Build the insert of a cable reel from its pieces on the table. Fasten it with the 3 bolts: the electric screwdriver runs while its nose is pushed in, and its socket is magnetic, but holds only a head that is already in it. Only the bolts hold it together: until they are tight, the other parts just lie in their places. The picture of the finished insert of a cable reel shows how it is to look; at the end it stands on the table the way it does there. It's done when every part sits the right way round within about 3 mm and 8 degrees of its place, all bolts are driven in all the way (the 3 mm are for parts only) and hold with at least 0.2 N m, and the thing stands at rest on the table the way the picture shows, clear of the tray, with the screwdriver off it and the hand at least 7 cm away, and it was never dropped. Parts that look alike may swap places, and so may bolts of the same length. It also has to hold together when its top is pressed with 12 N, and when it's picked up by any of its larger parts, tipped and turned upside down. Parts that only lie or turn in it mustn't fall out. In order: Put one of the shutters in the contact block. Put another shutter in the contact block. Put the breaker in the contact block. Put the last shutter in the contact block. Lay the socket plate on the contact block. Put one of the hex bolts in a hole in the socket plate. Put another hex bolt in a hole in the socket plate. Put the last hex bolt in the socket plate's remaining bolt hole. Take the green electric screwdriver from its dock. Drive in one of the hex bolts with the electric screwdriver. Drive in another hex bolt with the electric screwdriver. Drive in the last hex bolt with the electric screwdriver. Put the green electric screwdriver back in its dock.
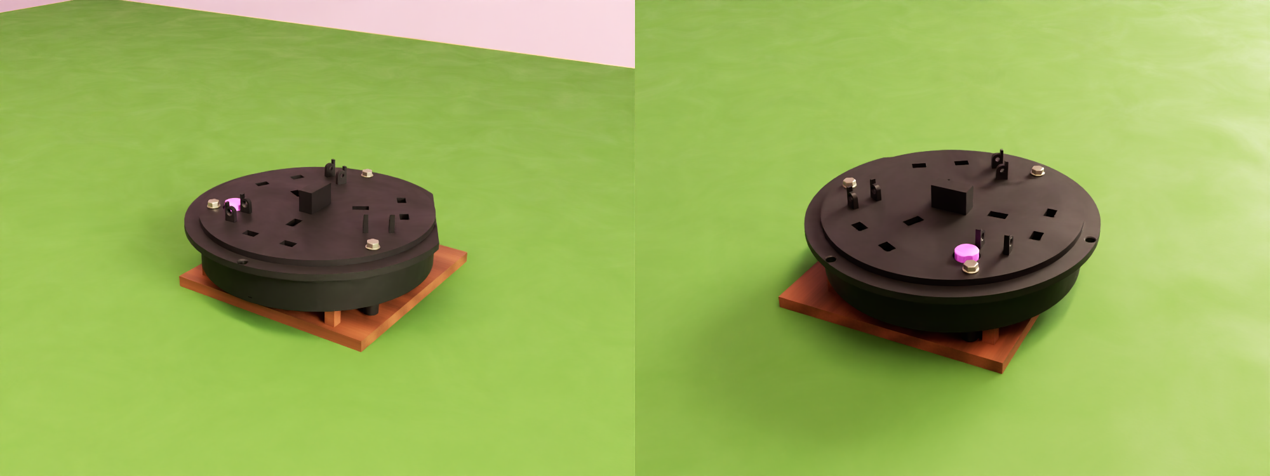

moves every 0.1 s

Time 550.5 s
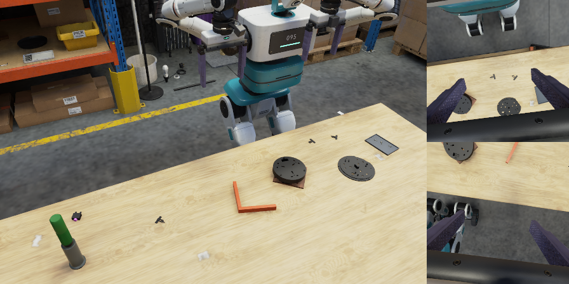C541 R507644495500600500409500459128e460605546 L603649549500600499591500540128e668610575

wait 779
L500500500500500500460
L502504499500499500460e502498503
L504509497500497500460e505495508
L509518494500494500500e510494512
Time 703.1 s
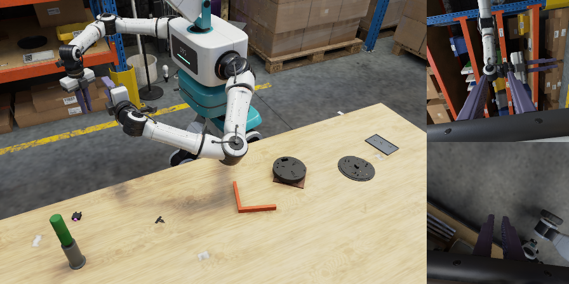C541 R365708541501600499562500579015e382642614 L407650499447500585499600499038e515672439

R504501482500497500500 L508501488500496500500 B500500521
R504500484500497501500 L509500489500497500500 B501500528
R504500485500497501500 L510499490500497500500 B501500535
R505500485500497500500e502496486 L509500490500497500500 B501500542
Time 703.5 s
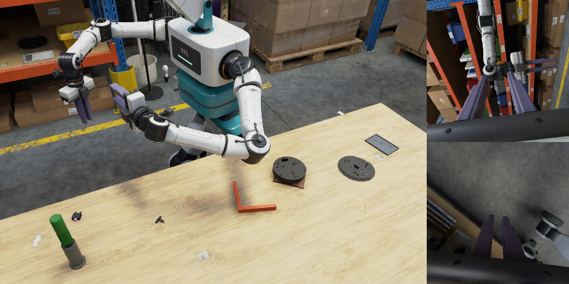C541 R370708522500600500551500586015e380642597 L418650487435501576500600499038e533671441

R506500486500497500500 L509500491500497500500e514497500 B500500548
R506500487499497500500e504499488 L509500492500497500500 B500500554
R506501488500497500500 L509501493500498500500e512500501 B500500559
R506497489500497500500 L509498494500498501500 B501500564
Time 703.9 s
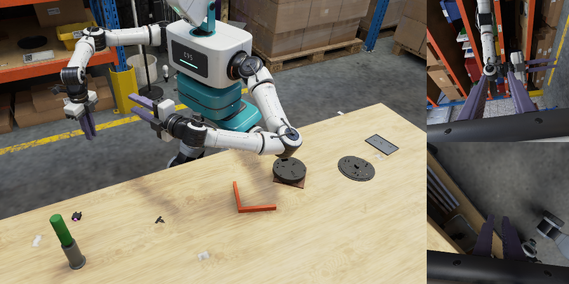C541 R382708496501600500532500595015e379641571 L436650471421501562500600499038e560670448

R507500491499498500500 L509500495500498500500 B501500569
R506502492499498500500 L507502496500498500500 B500500572
R506500492500498500500 L507499497500498500500 B500500575
R506499494500498501500 L507499498 B501500578
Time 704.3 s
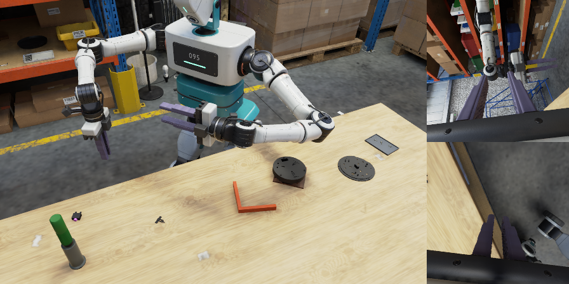C541 R405708468501600500507500600015e384640541 L463650458408501540500600499038e589668466

R506500495 L506500498500499500500 B501500581
R504500496499499500500 L504501498500499500500 B500500582
R504499498 L504500500500499500500 B500500583
R503499499500499500500 B501500583
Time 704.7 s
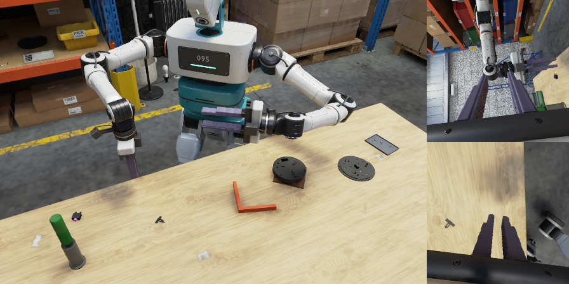C541 R435708446501600500480500598015e397640511 L495650451401501514501600499038e614668493

B501500582
B500500581
R498500501 L499500500 B500500579
R497500501499501500500 L498499500 B500500577
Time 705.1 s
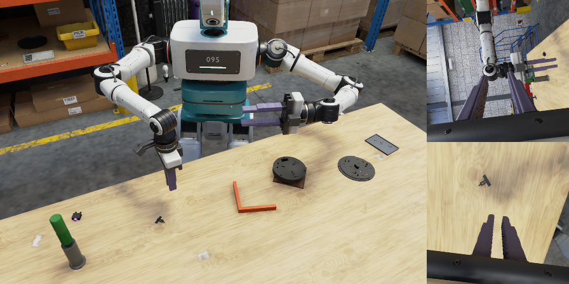C541 R468708433500600501456500590015e415640486 L524650453401501489501600499038e629668522

R495500500 L496500499500501500500 B501500574
R494500501500501500500 L494500499 B501500570
R493500501500502500500 L493500498500502500500 B500500566
R491500501 L493500498500502500500 B500500561
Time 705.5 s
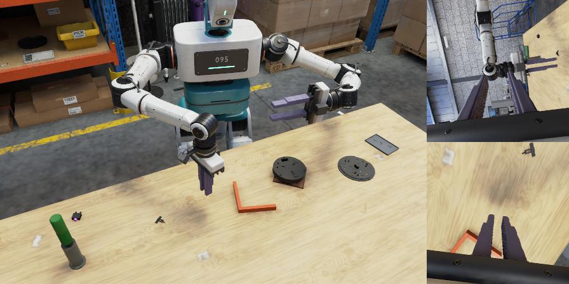C541 R496708429500600500439500579015e433640469 L547650459405501469501600500038e636668548

R490500500500502499500 L493500497500502500500 B500500556
R489500500500502499500 L492500495500502500500 B501500550
R488500500500503500500 L491500495500503500500 B501500544
R487500499500503500500 L490500495500503500500 B500500537
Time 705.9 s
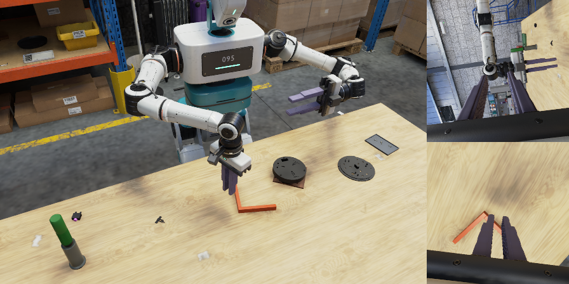C541 R513708429501600500430500571015e445640460 L560650465409501458501600500038e636670564

R486500498500503500500 L490500495500503500500 B500500531
R486500499500503500500 L489500494500503500500 B500500524
R486500498500503500500 L489500493500502500500 B500500517
R484500498501503500500 L489500493500503500500 B500500509
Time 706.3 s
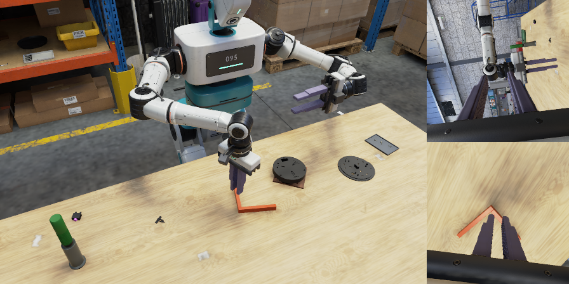C541 R518708429501600500428501569015e447640456 L563650467411500455501600500038e635671569

R484500499501503500500 L489500494500503500500
R486500499500503500500 L489500494500503500500
R490500499 L492500495e499498491
R495500499 L496500498500501500500
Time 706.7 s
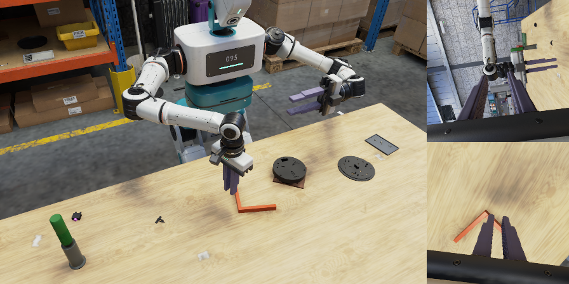C541 R513708429501600500430501572015e442641456 L559650465409501458501600500038e634672564

hold
hold
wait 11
R500500500500500500521
R496499500500502500500
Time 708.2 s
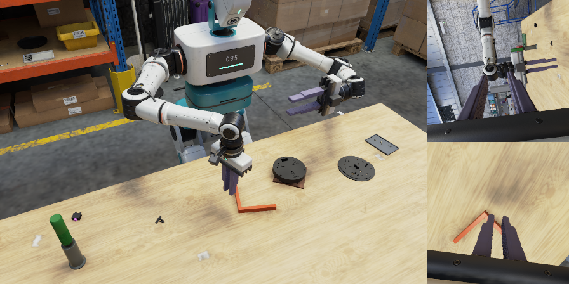C541 R512708429501600500430500572015e442641456 L559650465409500459501600500038e634672564

R490498500500505500500
R481497499500510500500
R472497499500515500500
R463497499500519500500
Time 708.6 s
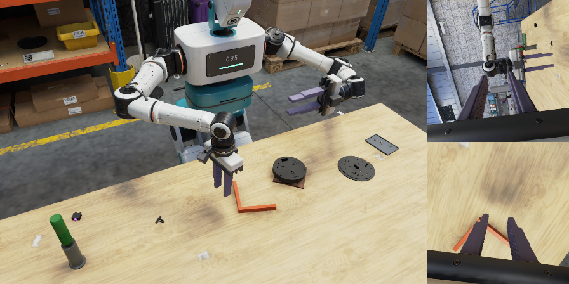C541 R504707428501600500441501581036e435640457 L559650465409500459501600500038e634672564

R456497499500522500500
R452498498501525500500
R450500499501526501500
R449502499501526501500
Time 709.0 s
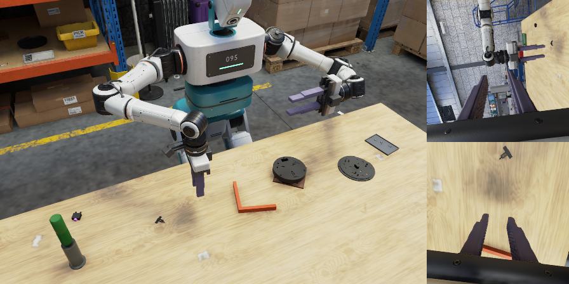C541 R484707428501600500474500597036e417641464 L559650465409500459501600500038e634672564

R449504499500527501500
R450505499500526501500
R451505499500525500500
R452505499501524500500
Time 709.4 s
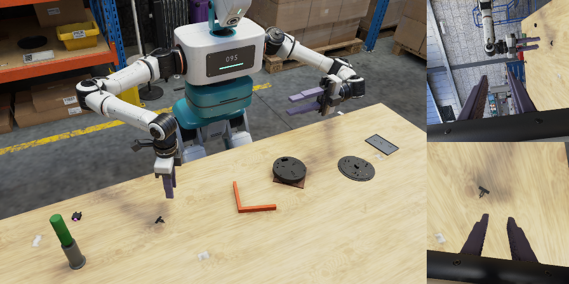C541 R462708428501600499514500599036e402643474 L559650465409500459501600500038e634672564

R453505498501524501500
R453505497500525501500
R450505497500526501500
R448506498500527501500
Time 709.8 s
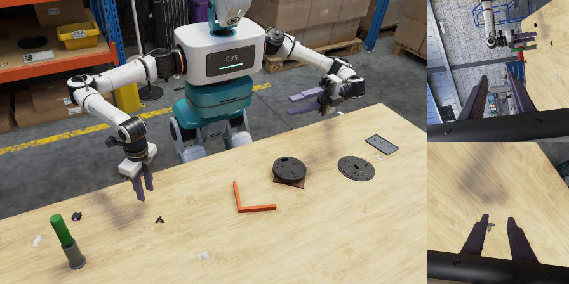C541 R441711427500600500550500586036e392645484 L559650465409500459501600500038e634672564

R447507499500527500500
R449508499500526500500
R451509498500525501500
R452509498500524501500
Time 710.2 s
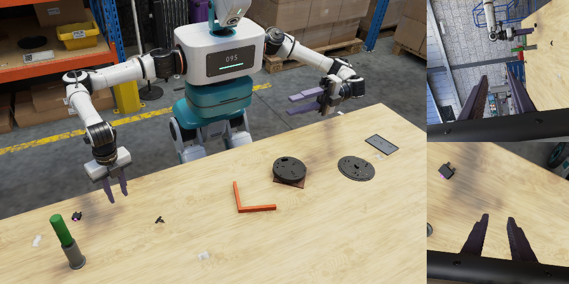C541 R418714427500600500580500560036e385647494 L559650465409500459501600500038e634672564

R453509499500524501500
R452510499500525501500
R451511498500526500500
R455512498499524500500
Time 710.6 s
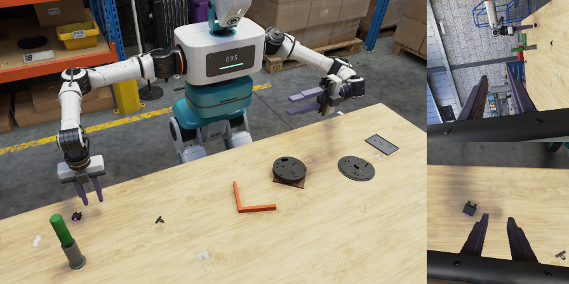C541 R397719427500600501597499525036e382647500 L559650465409500459501600500038e634672564

R461512499499521501500
R471510500500516501500
R482507501500510501500
R491504501500505501500
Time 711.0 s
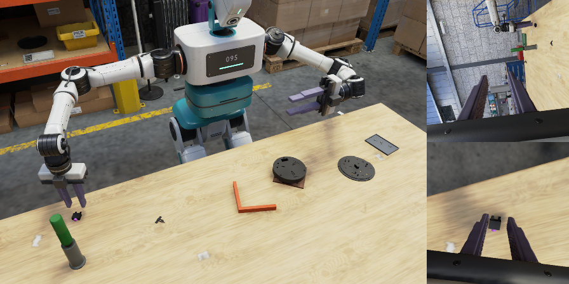C541 R384723427500600500600500500036e381647501 L559650465409501459501600500038e634672564

hold
hold
hold
hold
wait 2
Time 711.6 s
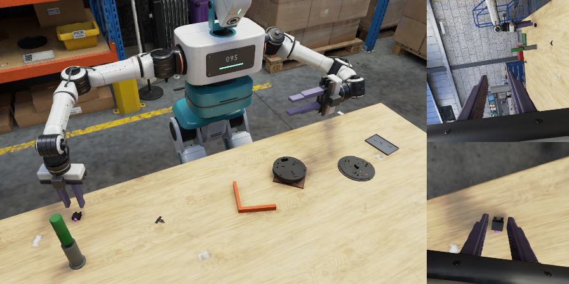C541 R383723427499600500600501499036e381647501 L559650465409500459501600500038e634672564

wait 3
R500501499
R500505496
R501510494
R502514492
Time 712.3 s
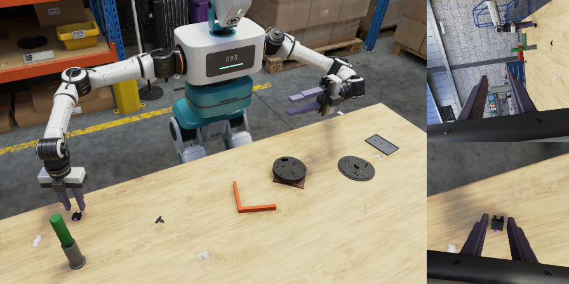C541 R384726425500600501600500499036e382648499 L559650465409500459501600500038e634672564

R502514491499501500500
R502513494
R501511498
R501508499
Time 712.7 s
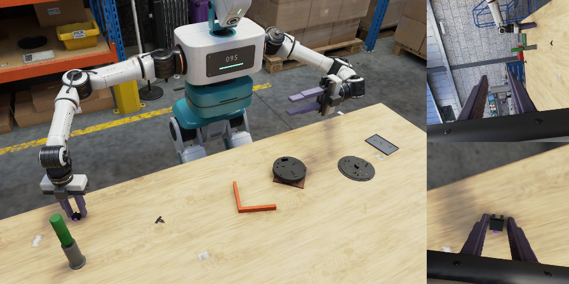C541 R384732423500600500600500498036e383648496 L559650465409500459501600500038e634672564

R500505499
hold
hold
R500500500500500500484
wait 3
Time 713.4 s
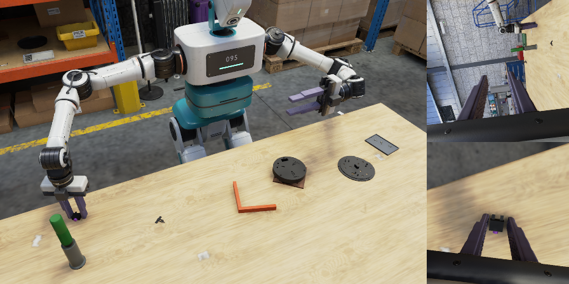C541 R384733423500600500600500498036e384648496 L559650465409500459501600500038e634672564

hold
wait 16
L500500500500500500496
R500499500 L498502500499500498500
R500496500 L495505499496499494500
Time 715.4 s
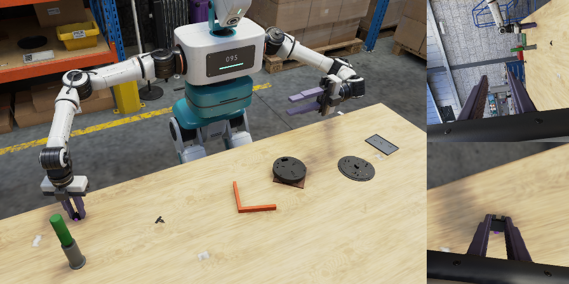C541 R384732423500600500600500498025e384648496 L559650465409501459502600499038e634671564

R505491501501497499500 L488513499492499487506
R512486503502494499500 L480522498487499479500
R523484505503489498500 L474528498483500473500
R534484509505483496500 L470532498481502468500
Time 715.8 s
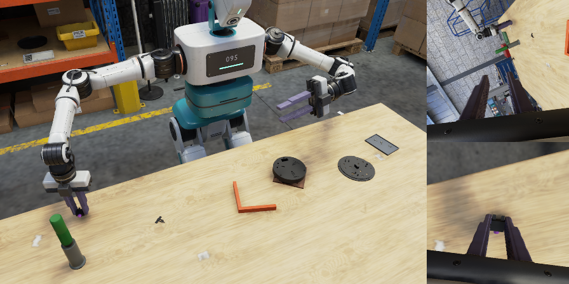C541 R390727424501600502600499507025e383648497 L551659464412519456530593480034e634669562

R542486511506479495500 L468534498481504465500
R545488512506478494500 L468534498481507463500
R547489513506476493500 L469533498483509463500e493475468
R550490513506475492500 L471533498485510465500
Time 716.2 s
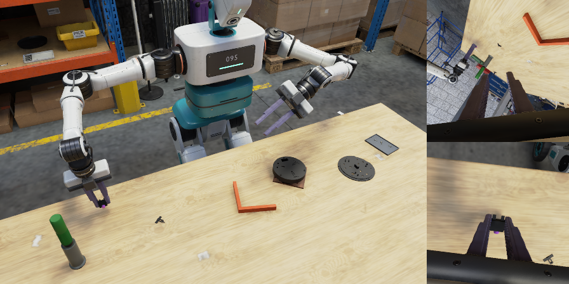C541 R409721429507599512591489540025e385648493 L536674464427550454568556452034e632661551

R551489513506475491500 L475530497488510470500
R551489513505475490500 L478526496491509476500
R551488513504475489500 L482521494494506484500
R551488514504476489500 L485517493497504491500
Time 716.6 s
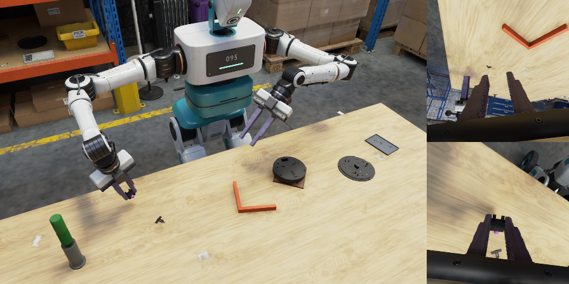C541 R431716434514596523567474570025e390648487 L526686462442567454575521437034e625655537

R551488513504476489500 L490512494499502496500
R551489513504476488500e517498481 L494506496
R551488513503477487500 L497503498
R551488513502477486500
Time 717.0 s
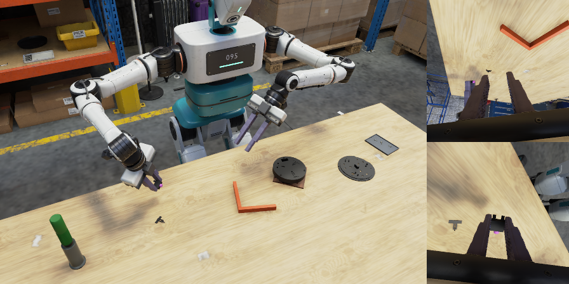C541 R451712439520592533537462585025e397648478 L523689460444569454574517435034e622655533

R550488513502477485500
R550487514502477485500e521500482
R550487515501478484500
R550487514501479484500
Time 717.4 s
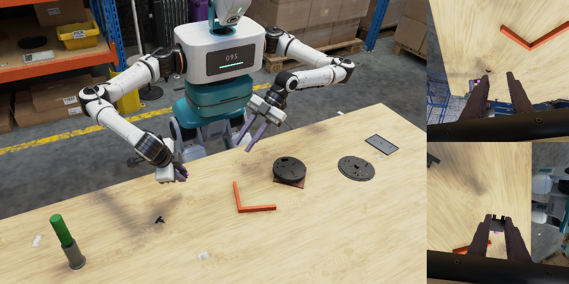C541 R476706446527586544491457590025e406649470 L523690460444569454574518435034e622655533

R549488513501480483500
R547488513500481483500
R547488513499482483500e525503486
R549488513499481482500 Le500500500
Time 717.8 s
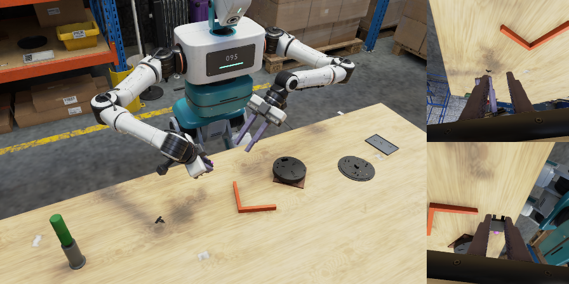C541 R497701451533578553454464581025e418651463 L523689460444569454574517435034e622656533

R547488512499482482500e530506488
R542490512499484483500
R532494510499488487500
R522494505499493491500
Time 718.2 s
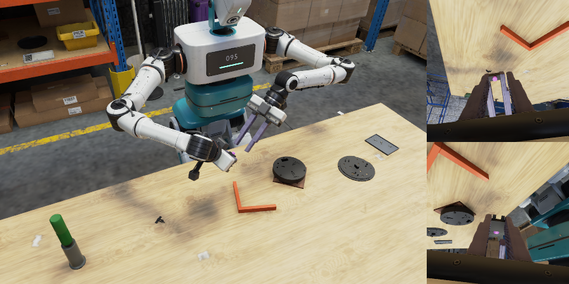C541 R515696456537571561429479567025e430653459 L523690460444569454574518435034e622656533

R511496503500497495500
R504498501500499498500
hold
hold
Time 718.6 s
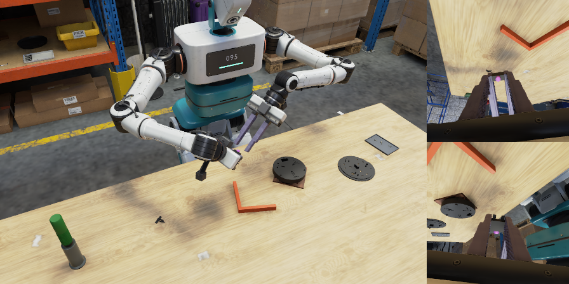C541 R518695457538569561426483565025e432654458 L523689460444569454574518435034e622656533

hold
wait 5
L498503498
L496506496
L495508495
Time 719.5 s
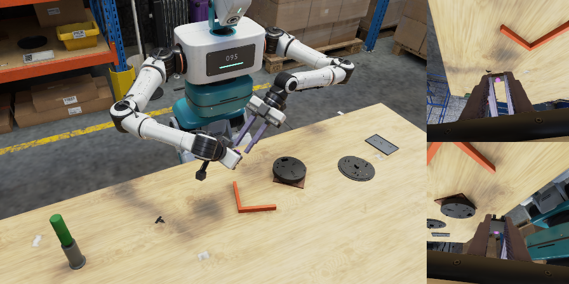C541 R518695457538569561426483565025e432654458 L522690460444569454574518435034e621656532

L494508496
L496506497
hold
hold
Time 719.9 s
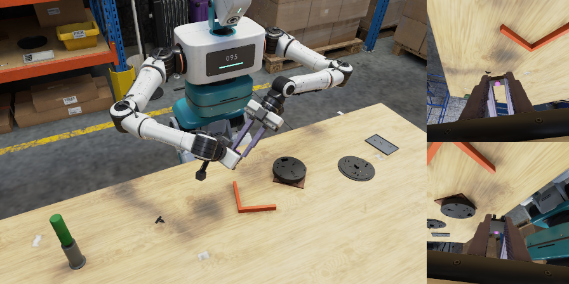C541 R518695457538569561426483565025e432654458 L520693458444569454574518435034e620657531

L500500500500500499486
hold
hold
hold
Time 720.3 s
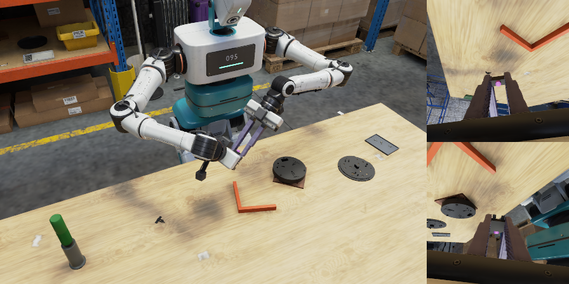C541 R518695456538569561426483565025e432654458 L520693458444569454574517435025e620657531

hold
hold
L501500500500499500495
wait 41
R499500500500500500515
R499500500500500500511
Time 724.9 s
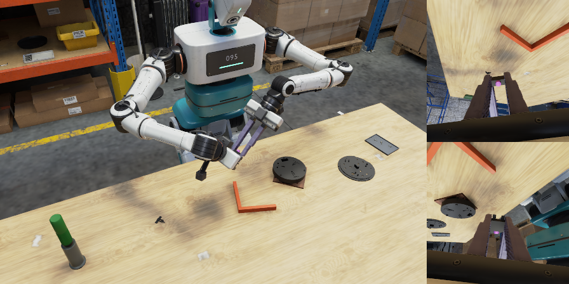C541 R518695457538569561426483565025e432654458 L520693458444569454574517435025e620657531

hold
hold
L500500500
hold
R500499499 L499500500500501500490
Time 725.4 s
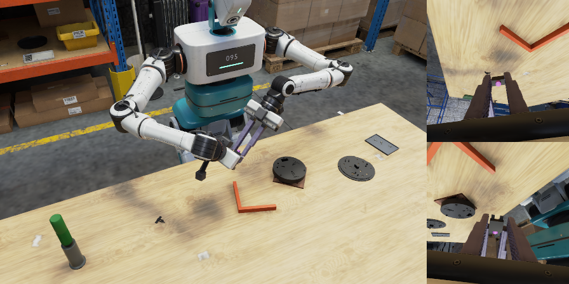C541 R518695457538569561426483565036e432654458 L521693458445569454575517436025e620657531

R498497496 L500499501
R495493492500501501500 L503498502501499500500
R491489488501502503500 L508499504503497499500
R488488485502506506481 L515503508507495498500
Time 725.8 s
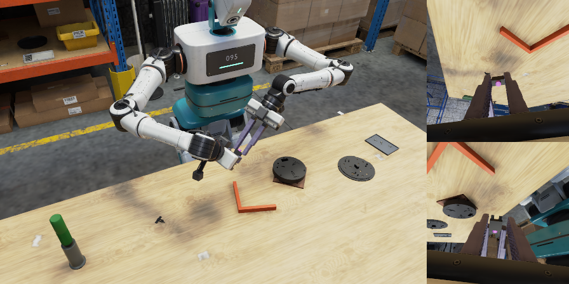C541 R516692453537570561427481566036e432652458 L522693459446571455576518437025e620656531

R486493484503513512500 L526509513514490497500
R483500483505521518500 L535514519520485495500
R480507485507529524500 L543517523524481492500
R478512486508534528500 L546518524525479491500
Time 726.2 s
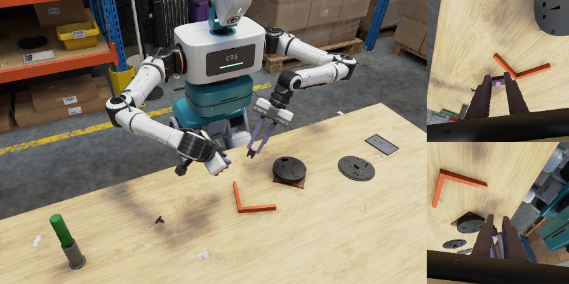C541 R510691447537574557451464579017e428649459 L534697465457582463586525456025e623652534

R478514488509537529500e485489505 L545517524523478490500
R478514488508539529500 L545516524522477488500
R477515487508541527500 L546517523521476487500
R477515487507542526500 L543519521518478487500
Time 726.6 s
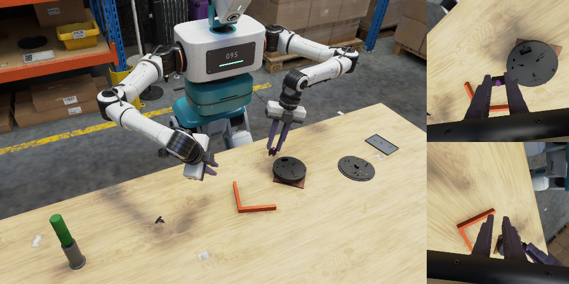C541 R498698441533583546529445579017e422645461 L557706477484598486599517502025e624646535

R478513487507542525500 L535519517514482488500
R479512487506542523500 L525518514510487491500
R480513488506542521500 L514516508505493495500
R481513488505542519500e489493507 L506512503502497498500
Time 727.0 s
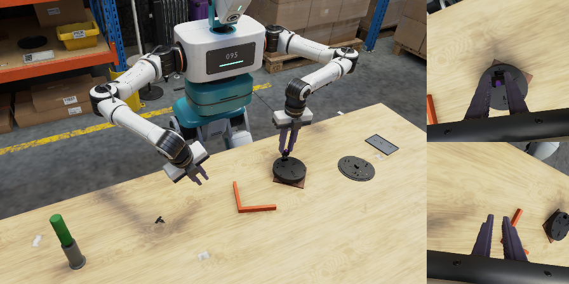C541 R489703436528589535584460535017e416643464 L568714482498600500597502523025e624646535

R479513487505543519500 L502509501e500502499
R478511486504545518500 L500505500
R478511486503546516500
R477513486503547515500
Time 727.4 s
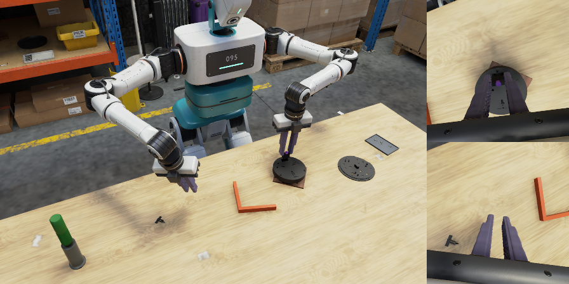C541 R480709430524594523594484470017e411640467 L569716483499600500597501524025e624647534

R477513486503548514500
R478512486502548512500
R478513488501548510500
R477513487501549509500e489498508
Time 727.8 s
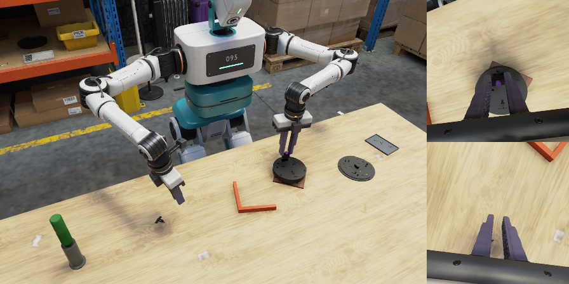C541 R470715424519598511551500414017e406641471 L569716483499600500597501524025e624647535

R477513486501549508500
R479513486500547506500
R481515489499543504500
R484515491498536503500
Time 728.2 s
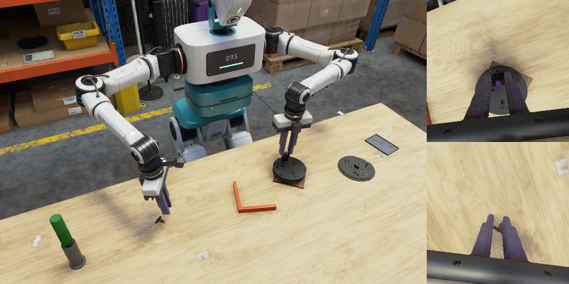C541 R462720419514599501490503401017e402641474 L569716482499600500597501524025e624647535

R488515494499527502500
R492515496499518501500
R495512497499509501500
R498508499500503500500
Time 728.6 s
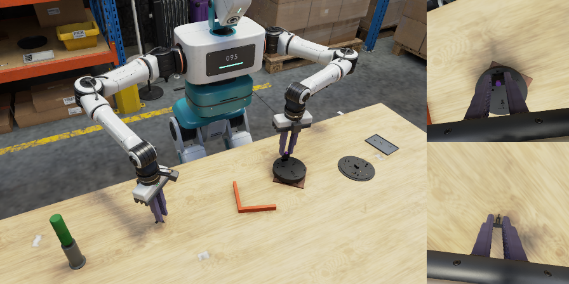C541 R457727416510599495455500411017e401643474 L569716483499600500597501524025e624647535

hold
R501501500
hold
hold
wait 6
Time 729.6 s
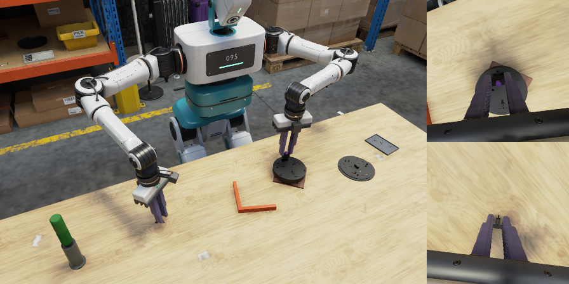C541 R457728416511599495454501411017e401643474 L569716482499600500597501524025e624647535

L500502501
L500506501
L500510501
L500510501
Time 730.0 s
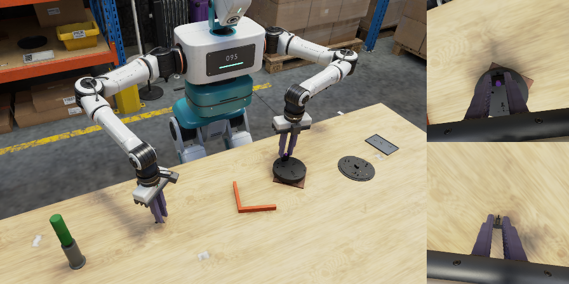C541 R457728416511599495454501411017e401643474 L569719483499600500597501524025e624648535

L500508500
L500504500
hold
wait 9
L500501499
